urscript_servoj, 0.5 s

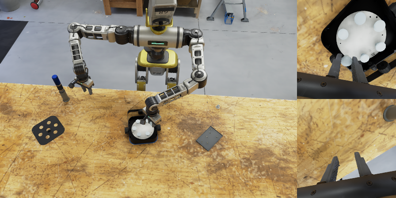R joints 89 98 -101 118 -95 79 -134, 300 -439 111, 0 1 -100, -42 -91 -1, 40. L joints 84 6 -98 69 -92 80 19, 492 -8 84, -1 0 -100, -70 -71 0, 25. Torso joints 383. Base. Camera 1158 27 1245, -59 -5 -81, -8 100 0
servoj([1.5550, 1.7143, -1.7592, 2.0630, -1.6623, 1.3866, -2.3465]) # right
rq_move(163) # right
servoj([1.4686, 0.1105, -1.7072, 1.1988, -1.6129, 1.4026, 0.3229]) # left
rq_move(198) # left
set_torso([0.383])
set_base([0.000, 0.000, 0.0000])

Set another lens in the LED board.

servoj([1.5549, 1.7147, -1.7595, 2.0624, -1.6613, 1.3857, -2.3477]) # right
servoj([1.4215, 0.0850, -1.7311, 1.1502, -1.6422, 1.3569, 0.3005]) # left
rq_move(255) # left
set_base([0.000, 0.000, 0.0001])
